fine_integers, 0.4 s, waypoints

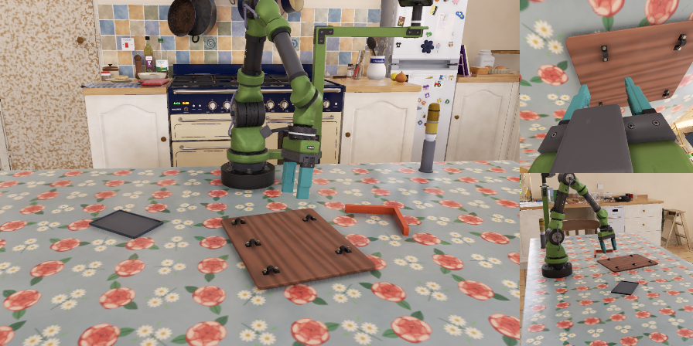R 328 90 86, 17 -12 -98, 94 31 12, 66. Camera 1259 -83 433, -95 9 -31, 9 100 1
32845,8985,8606,17407,23673,67,6605

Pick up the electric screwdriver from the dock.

29657,22938,11852,16713,25352,2839,6605
